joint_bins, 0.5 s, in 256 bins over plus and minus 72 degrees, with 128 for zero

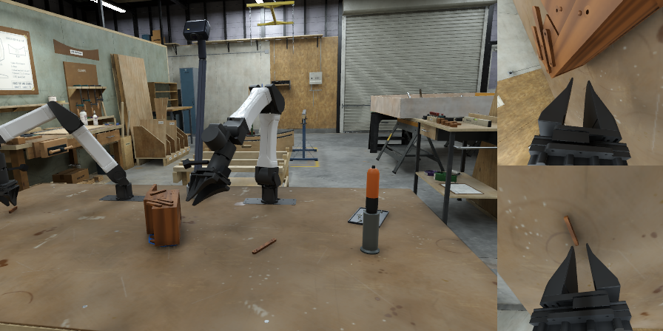R joints -53 32 82 65 91 -67, 263 -640 39, -1 -2 -100, -25 97 -1, 22. L joints 22 -8 129 17 88 78, 394 110 110, 61 -29 -74, -59 46 -67, 25. Camera 1331 450 419, -96 -17 -21, -17 99 -3

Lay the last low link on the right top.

125 130 133 121 126 113 74 128 128 128 128 128 128 84
